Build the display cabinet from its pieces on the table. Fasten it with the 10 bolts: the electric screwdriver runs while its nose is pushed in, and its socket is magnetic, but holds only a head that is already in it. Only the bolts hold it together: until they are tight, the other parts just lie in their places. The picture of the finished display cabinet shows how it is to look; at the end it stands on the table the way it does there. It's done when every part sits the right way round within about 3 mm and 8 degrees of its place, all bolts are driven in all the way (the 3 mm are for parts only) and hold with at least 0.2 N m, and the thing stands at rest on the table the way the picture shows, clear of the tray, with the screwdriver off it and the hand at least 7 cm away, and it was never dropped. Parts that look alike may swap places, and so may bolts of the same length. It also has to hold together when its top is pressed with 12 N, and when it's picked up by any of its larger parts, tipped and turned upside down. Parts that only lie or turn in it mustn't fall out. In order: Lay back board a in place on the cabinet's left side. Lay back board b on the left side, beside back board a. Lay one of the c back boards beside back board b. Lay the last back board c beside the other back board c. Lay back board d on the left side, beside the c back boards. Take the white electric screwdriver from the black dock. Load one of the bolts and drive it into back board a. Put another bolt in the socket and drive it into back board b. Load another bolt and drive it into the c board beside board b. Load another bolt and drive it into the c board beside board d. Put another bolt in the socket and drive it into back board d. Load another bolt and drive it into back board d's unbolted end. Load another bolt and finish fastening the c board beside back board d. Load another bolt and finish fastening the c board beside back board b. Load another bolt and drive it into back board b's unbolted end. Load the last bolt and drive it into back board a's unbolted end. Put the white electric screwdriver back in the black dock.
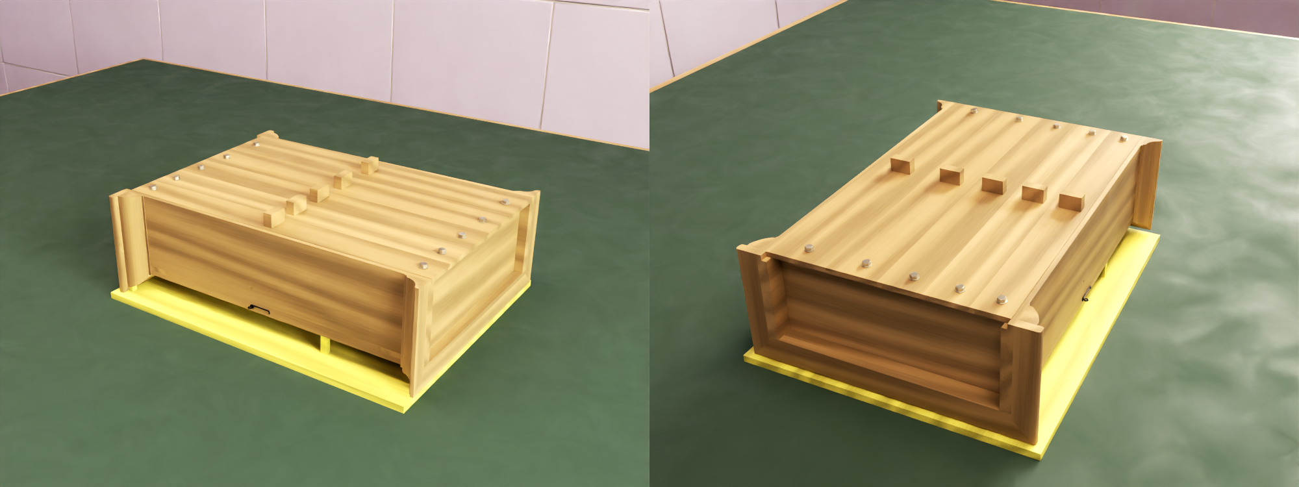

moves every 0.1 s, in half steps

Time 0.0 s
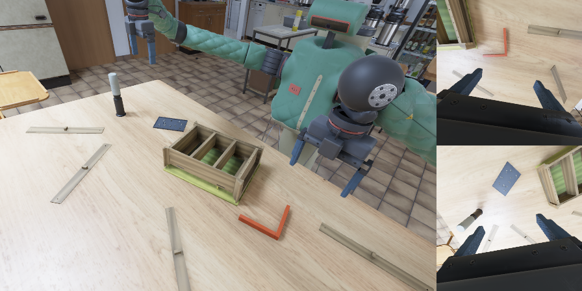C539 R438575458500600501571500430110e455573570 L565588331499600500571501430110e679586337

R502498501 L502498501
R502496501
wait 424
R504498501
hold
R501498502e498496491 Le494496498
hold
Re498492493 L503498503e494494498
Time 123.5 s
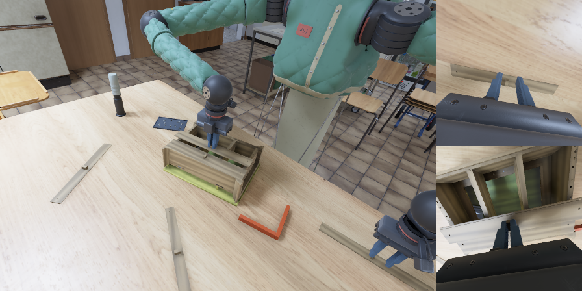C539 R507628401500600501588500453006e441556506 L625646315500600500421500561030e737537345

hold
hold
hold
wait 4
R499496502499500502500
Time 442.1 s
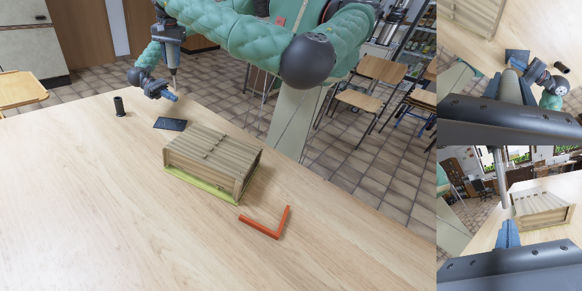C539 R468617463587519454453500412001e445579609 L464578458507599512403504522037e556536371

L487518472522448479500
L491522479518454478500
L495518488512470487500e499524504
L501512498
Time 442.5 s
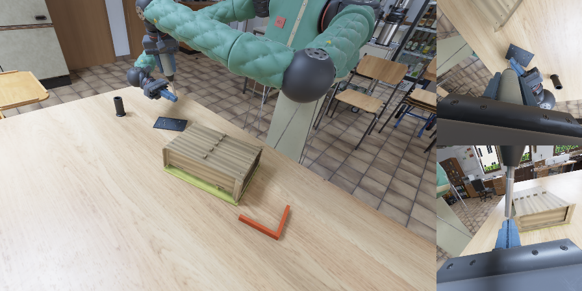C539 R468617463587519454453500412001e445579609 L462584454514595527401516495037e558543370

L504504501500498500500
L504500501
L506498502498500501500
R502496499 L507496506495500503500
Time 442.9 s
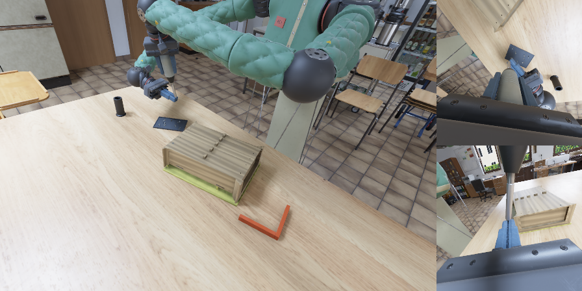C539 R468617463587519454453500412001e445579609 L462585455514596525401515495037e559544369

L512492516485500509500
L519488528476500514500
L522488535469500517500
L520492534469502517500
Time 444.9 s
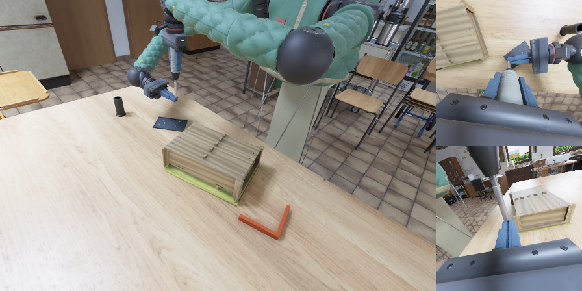C539 R468617463587519454453500412001e444580609 L467584463499600500441499581037e554534371

L504498499499534502500
L502498499500534500500e495500503
Re502504486 L502498499500524500500
L502500499500510500500e495506505
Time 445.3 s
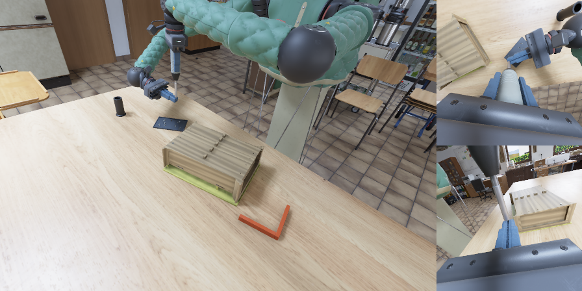C539 R468616463587519454453500412001e444581610 L466583462499600500462499593037e555533371

hold
L506504502
hold
hold
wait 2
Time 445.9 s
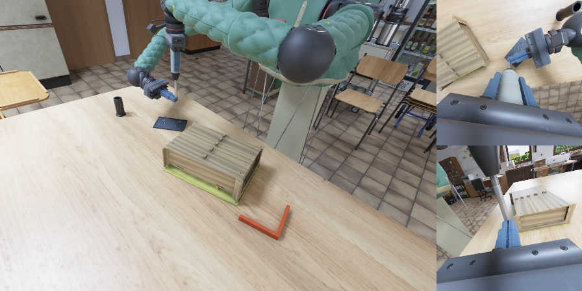C539 R468617463587519454453500412001e444580609 L467584463499600500462500593037e554533371

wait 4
L502496501
L502492501
L502492501
hold
hold
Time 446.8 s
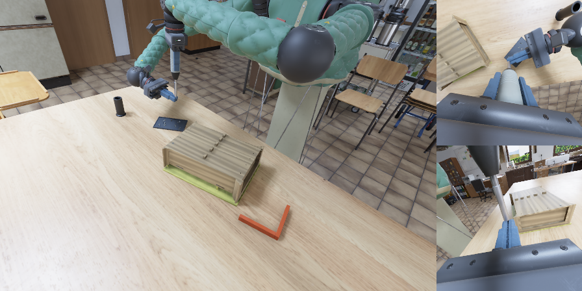C539 R468616463587519454453500412001e444580609 L466584463499600500462499593037e554533371

hold
hold
hold
hold
hold
L504494499
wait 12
L504492501
L502490494502498499500
L493492480517490490500
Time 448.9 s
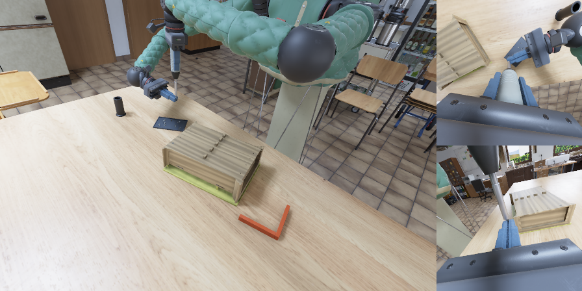C539 R468616463587519454453500412001e444580609 L466583462499600501462499592037e555533371

L485498465532484482500
L482506458535482478500
L487510463530484481500
L494506482517492492500
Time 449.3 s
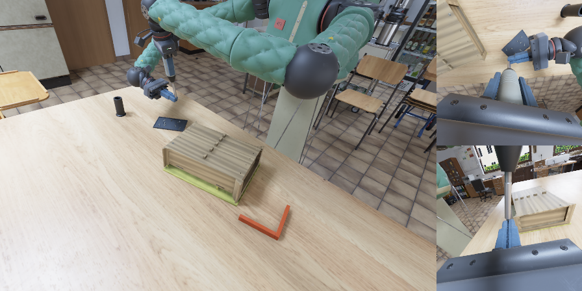C539 R468616463587519454453500412001e444580609 L463585455513596525450485585037e559542369

L501500496504498499500
L506494508495500503500
L511492513490500506500
L515490521480500511500
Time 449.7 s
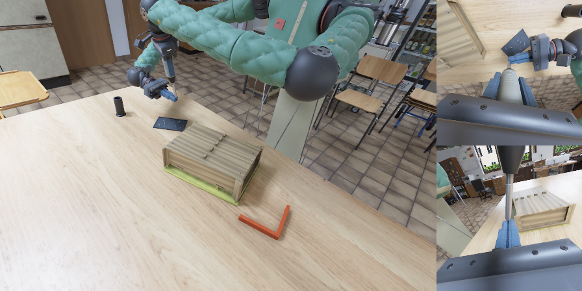C539 R468616464587519454453500412001e444580610 L463585455512596525449485585037e559542369

L519488530471500515500e478462511
L519492536469500517500
R502496501500500500500 L516496533473496516500
L507498519485482509500
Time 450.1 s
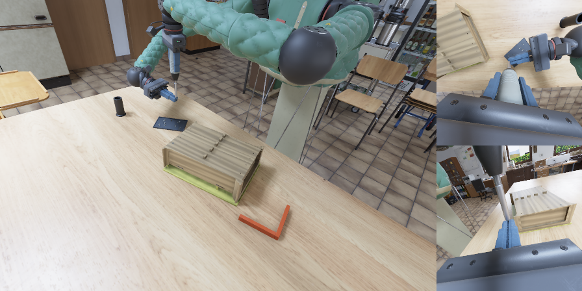C539 R468617464587519454453500412001e444580610 L467584462500600501449499586037e555533371

L503500503497468503500
L501498498502462501500
L502496499502462501500
L503496503501464502500
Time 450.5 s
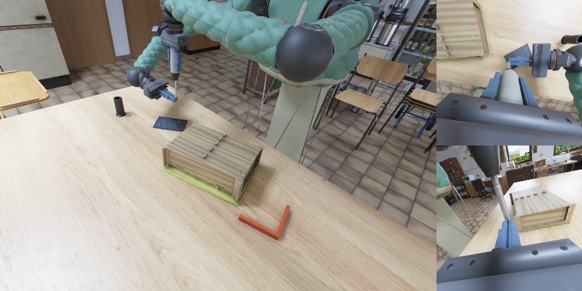C539 R468617463587519454453500412001e444580609 L467584462500600499428501570037e554533372

L503496503501466502500e498506501
Re502506486 L501496502501466502500
L502496501502464501500
L502494501501462502500
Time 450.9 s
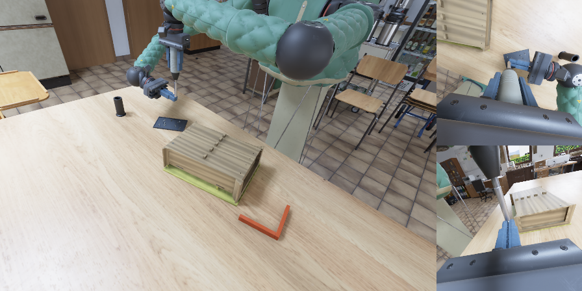C539 R467616464587519454453500412001e444580610 L466584463500600499412500548037e553531372

L504500501501462502500
L502496499502464501500
L502496501502464501500
L502494501501464502500
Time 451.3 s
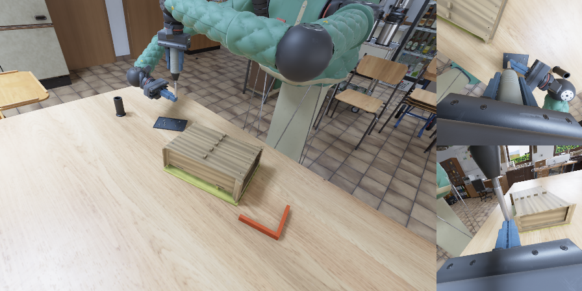C539 R468617463587519454453500412001e444580609 L467584463500600499402500521037e553532372

L502494501501466502500
L502494501502464501500
L502494501500464500500
L502494501499464502500
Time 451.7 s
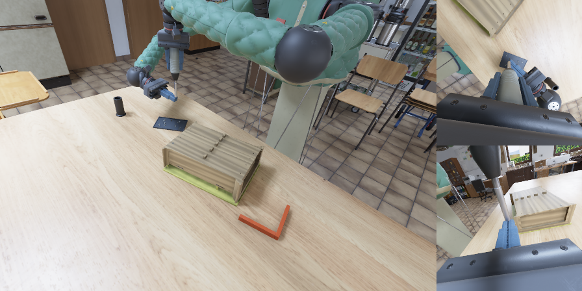C539 R468616463587519454453500412001e444580609 L466584463501600499400501497037e553533372

L504496499501468502500
L504496499501482502500
hold
hold
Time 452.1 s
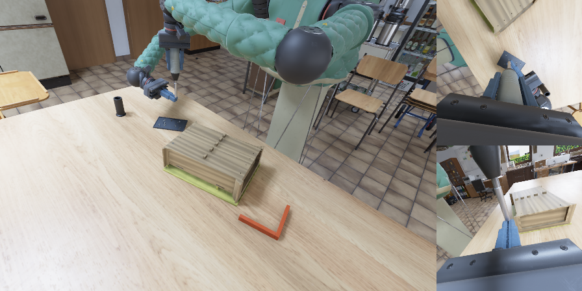C539 R468616463587519454453500412001e444580609 L467584463500600499402500479037e554534372

hold
L502496499
hold
hold
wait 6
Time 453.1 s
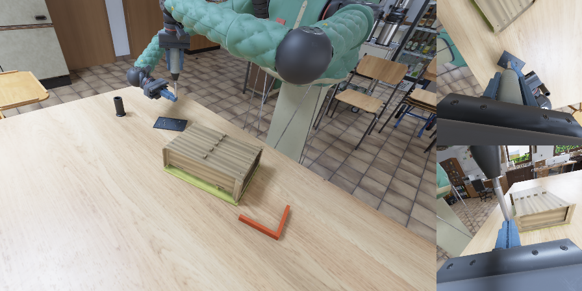C539 R468616463587519454453500412001e444580609 L467584462500600499402500479037e554534372

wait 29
R504498499500500500514
R504498499500500500508
hold
hold
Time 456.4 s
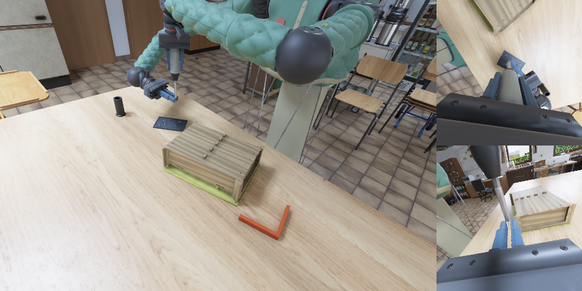C539 R468617463587519454453500412009e445580609 L467585462500600499402500479037e554534372

hold
R498496501 L506492500
R490494506 L509490498
R480498511 L512488495
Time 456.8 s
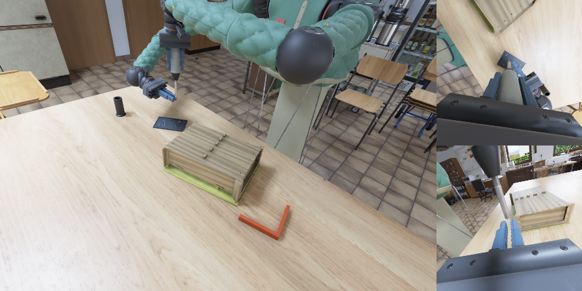C539 R466616464587519454453500412009e444580610 L467584462500600499402500479037e554534372

R471504515 L515486491
R479512509504512507500 L516484486500502500500
R494520498510528517500 L518482478500504500500
R504524493517542523500e499468543 L518484472500508500500e520494487
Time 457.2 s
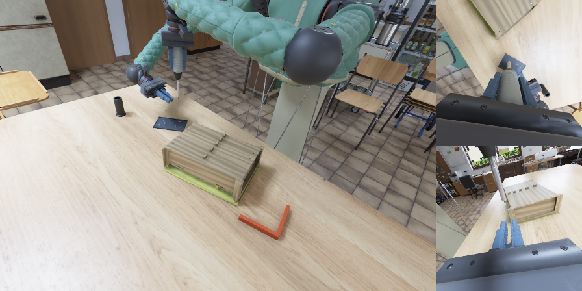C539 R462621465578528443441501419009e445578615 L470582458500600499402499481037e558533369

R506522487524552527500 L516486465500512500500
R503518490524552525500 L513490460500514500500
R500514494523548521500 L508496461500516500500
R497512495523542516500e482434499 L504498462500516500500
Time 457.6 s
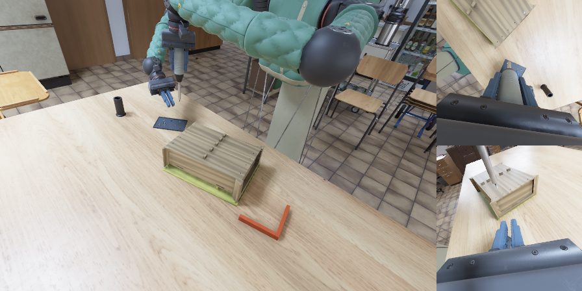C539 R463625463550548428418501443009e443565624 L472581451500600499400500491037e564532365

R499506496520536511500e482444489 L504496468500516500500
R502504499518528509500 L507496475500514500500
R502506501518526509500e479442470 L506498477500512500500
R502504499516526508500e483456469 L506496477500512500500
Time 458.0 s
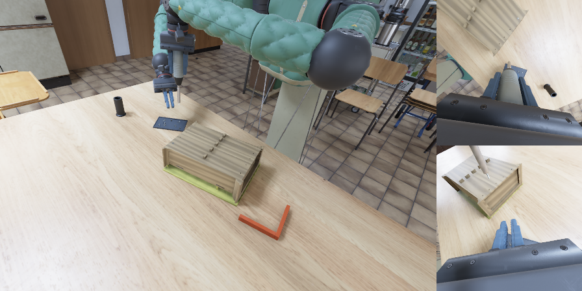C539 R462627462526563427406501467009e439550621 L473581444500600499400500503037e568532363

R504506499519528505500e492492477 L507498475500512500500
R504506501522530504500e500530485 L505500474500514500500
R501506502522532504500e504548486 L505502472500516500500
R499506502524538504500 L506502469499518502500
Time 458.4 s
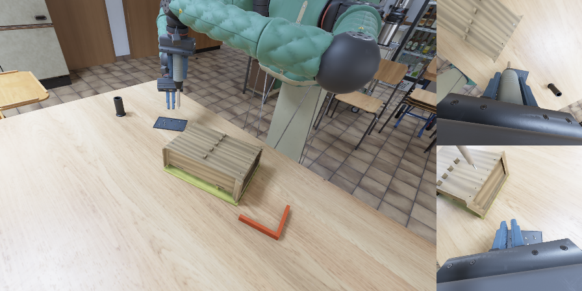C539 R462629462511573432401501486009e439553620 L473582439500600499401500513037e571532361

R501510502528546503500 L508504461499522502500
R503512505535554501500 L514508456500524500500
R505512505536556495500e485512424 L514510454500524500500
R505510505537556491500 L513510458500524500500
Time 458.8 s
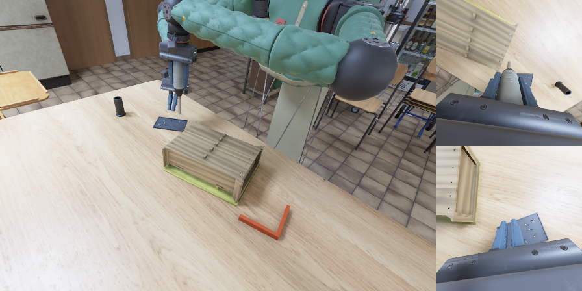C539 R462632463487589456404501530009e437558609 L475585428499600499405499532037e578534357

R506512508537556487500 L512510462500522500500e521506491
R510512509536556483500 L511510468500518500500
R512512509532556480500 L512510472500514500500
R514512508529556477500 L511512476500510500500
